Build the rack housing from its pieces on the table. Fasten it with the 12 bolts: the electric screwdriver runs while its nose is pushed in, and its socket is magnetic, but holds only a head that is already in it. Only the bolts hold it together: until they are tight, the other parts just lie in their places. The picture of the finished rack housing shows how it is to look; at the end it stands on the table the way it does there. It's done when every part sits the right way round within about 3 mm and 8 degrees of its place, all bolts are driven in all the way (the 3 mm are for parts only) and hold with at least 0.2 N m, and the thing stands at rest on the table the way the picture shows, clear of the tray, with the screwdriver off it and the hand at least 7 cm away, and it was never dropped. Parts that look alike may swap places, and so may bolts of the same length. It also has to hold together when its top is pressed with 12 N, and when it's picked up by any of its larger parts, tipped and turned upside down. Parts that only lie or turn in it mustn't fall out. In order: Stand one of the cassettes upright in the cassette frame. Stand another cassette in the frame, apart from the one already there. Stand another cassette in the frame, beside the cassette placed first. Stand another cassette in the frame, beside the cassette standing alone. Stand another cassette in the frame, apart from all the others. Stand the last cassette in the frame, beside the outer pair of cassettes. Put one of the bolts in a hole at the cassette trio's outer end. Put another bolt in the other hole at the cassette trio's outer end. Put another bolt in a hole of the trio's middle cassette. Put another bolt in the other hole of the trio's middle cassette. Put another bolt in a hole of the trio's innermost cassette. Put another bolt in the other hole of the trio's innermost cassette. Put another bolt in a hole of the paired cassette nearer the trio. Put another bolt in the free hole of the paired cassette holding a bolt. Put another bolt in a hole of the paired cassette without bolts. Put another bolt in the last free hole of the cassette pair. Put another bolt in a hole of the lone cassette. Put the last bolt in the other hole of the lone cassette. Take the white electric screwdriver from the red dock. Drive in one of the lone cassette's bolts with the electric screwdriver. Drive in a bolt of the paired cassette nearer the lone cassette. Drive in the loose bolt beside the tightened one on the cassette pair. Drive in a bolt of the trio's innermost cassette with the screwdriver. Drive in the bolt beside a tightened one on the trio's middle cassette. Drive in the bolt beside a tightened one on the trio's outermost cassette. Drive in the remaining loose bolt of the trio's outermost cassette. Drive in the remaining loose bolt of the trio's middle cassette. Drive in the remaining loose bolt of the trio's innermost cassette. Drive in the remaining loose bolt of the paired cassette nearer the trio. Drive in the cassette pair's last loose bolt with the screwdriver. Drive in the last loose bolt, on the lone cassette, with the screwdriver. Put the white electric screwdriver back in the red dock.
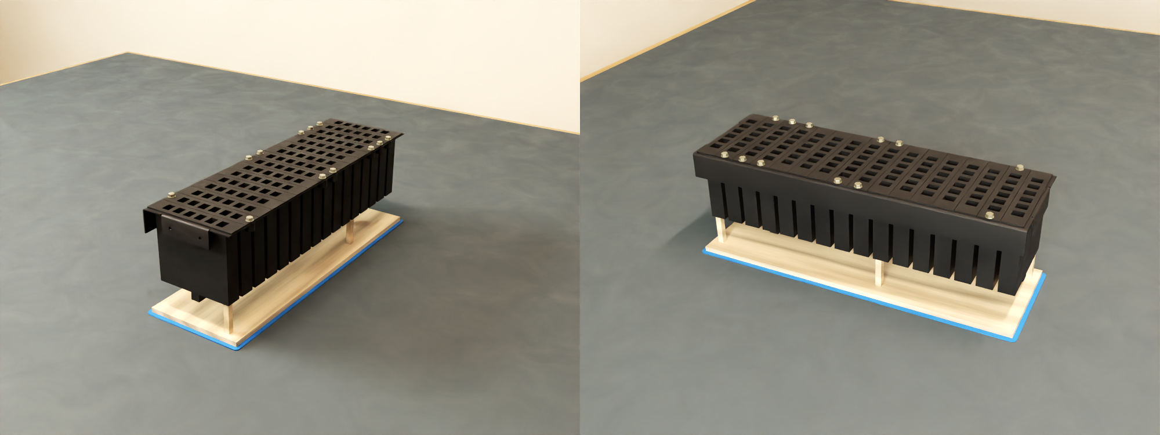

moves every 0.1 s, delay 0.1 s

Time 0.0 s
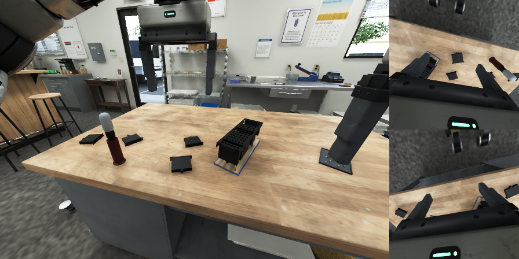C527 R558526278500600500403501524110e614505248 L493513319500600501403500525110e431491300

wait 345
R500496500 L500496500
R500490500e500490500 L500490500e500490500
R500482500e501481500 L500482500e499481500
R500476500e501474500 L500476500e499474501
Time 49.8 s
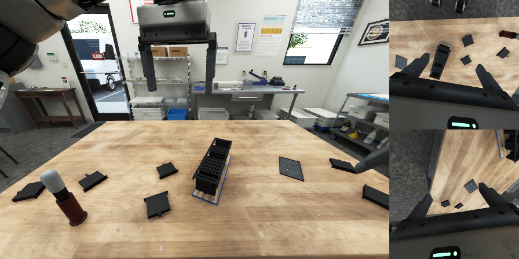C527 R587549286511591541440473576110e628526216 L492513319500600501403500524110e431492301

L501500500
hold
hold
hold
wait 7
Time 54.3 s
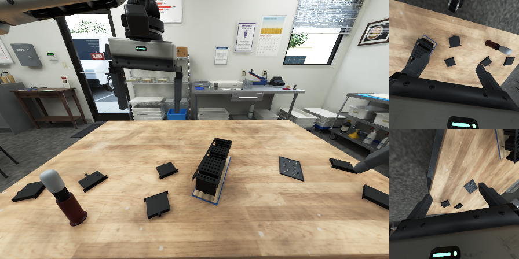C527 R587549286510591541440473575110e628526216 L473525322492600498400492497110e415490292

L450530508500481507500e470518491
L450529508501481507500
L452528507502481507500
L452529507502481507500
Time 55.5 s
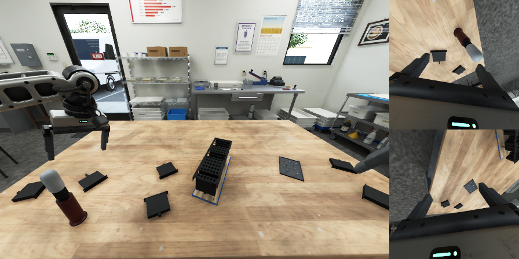C527 R587549286510591540440473575110e628526216 L410563332467594490443472423110e384518280

L452528508505482508500
L452528507506483508500
L452528507507483509500e493519494
L452528507507483509500
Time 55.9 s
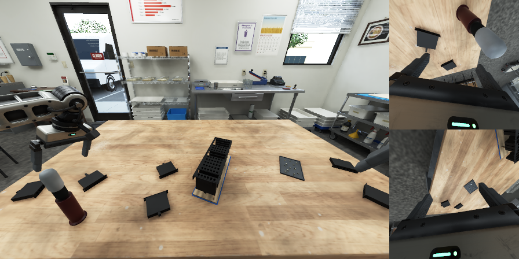C527 R587548286510591540440473575110e628526216 L389574335460591487468473409110e381526276

L452528508507483509500
L454527509508483509500
L454528510508484509500e502508505
L454528510509484509500
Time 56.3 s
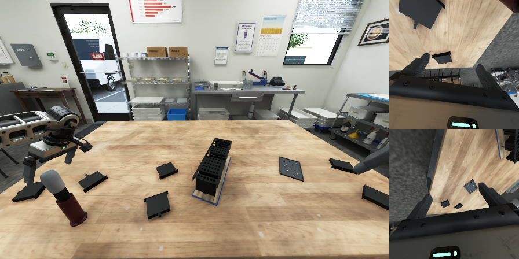C527 R587549286510591540440473575110e628526216 L369588338452586484496480402110e380532276

L454528510509485509500
L459526509508487508500
L465524508507489506500
L474520507506492505500
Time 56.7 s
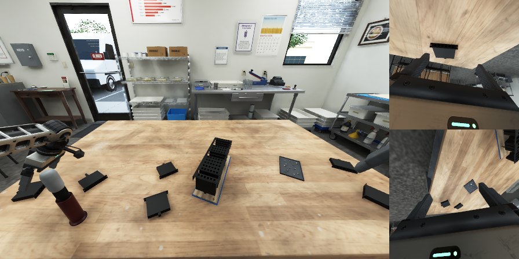C527 R587549286510591540440473575110e628526216 L350599341445582482520492402110e382534281

L482515506504494504500
L491509505503497502500
L498505503e501506502
Re500499500
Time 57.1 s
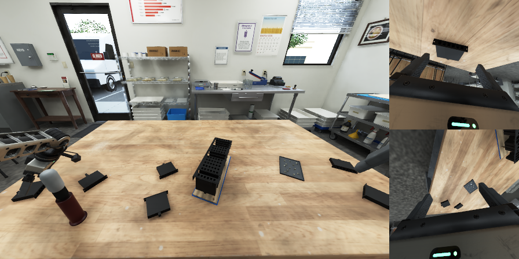C527 R587549286510591540440473575110e628526216 L341605343442579481530499405110e386536286

Le499503499
Re500496499 L500500501
Le499504499
Re500496498
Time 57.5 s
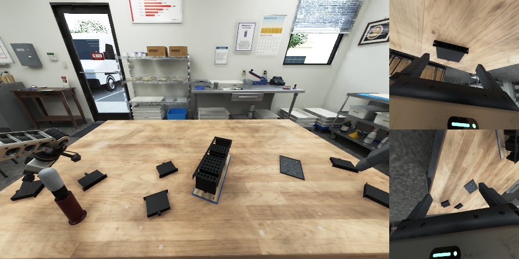C527 R587548286510591540440474575110e628526216 L341605343442580482530499404110e385536286

hold
hold
hold
hold
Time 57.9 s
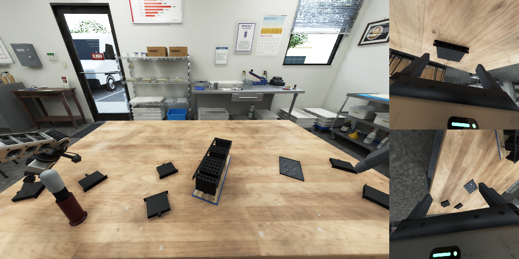C527 R587549286510591540440473575110e628526216 L341606343442580482530500404110e386537286

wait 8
L500501500
L499502501
L498505502
L498508504500500500497
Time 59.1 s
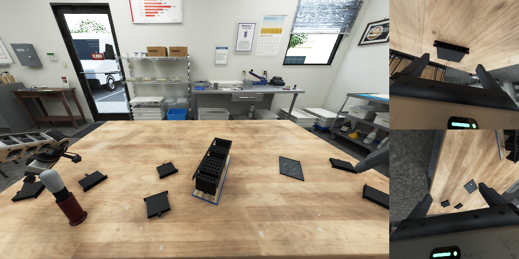C527 R587549286510591540440473575110e628526216 L341607344442580482530500404110e386537287

L498510504
L498510504500500500497
L499510504
L499510504
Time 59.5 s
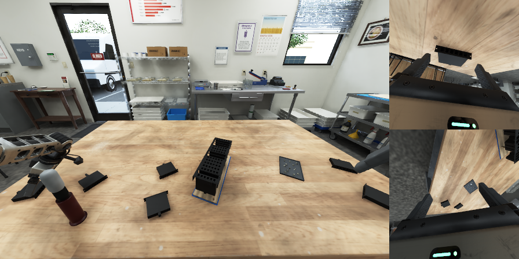C527 R587549286510591540440473575110e628526216 L340611345442580482530500404106e388539290

L499509503
L499508501500500500497
L500507500
L501507500
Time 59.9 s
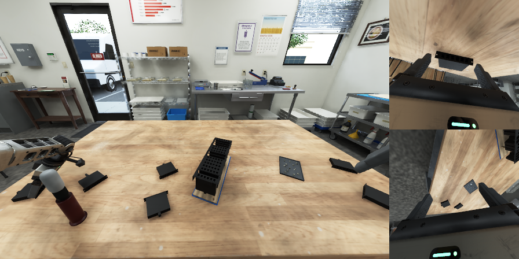C527 R587549286510591540440473575110e628526216 L340615346442580482530499404103e390541292

L500507500
L500506500
L500504500
L500503500
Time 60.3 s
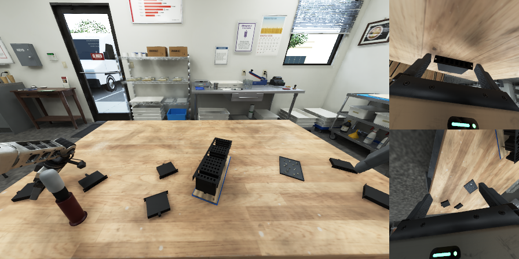C527 R587549286510591540440473575110e628526216 L340617346442580482530499404103e391542293

hold
hold
L500500500500500500477
hold
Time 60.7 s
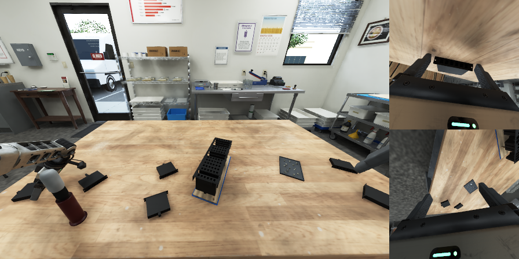C527 R587549286510591540440473575110e628526216 L340618346442580482530500404103e391543294

hold
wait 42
L500498500
L500495499
L501490500
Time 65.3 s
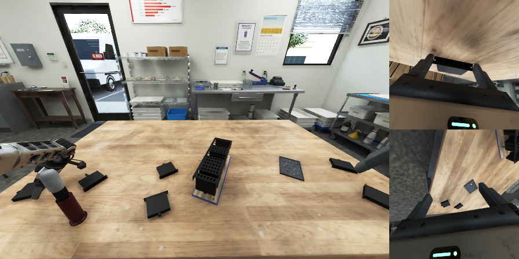C527 R587549286510591540440473575110e628526216 L340618346442580482530500404093e391543293

L503486500500500499500
L510483501500498498500
L519480501501496496500
L531481503501495494500
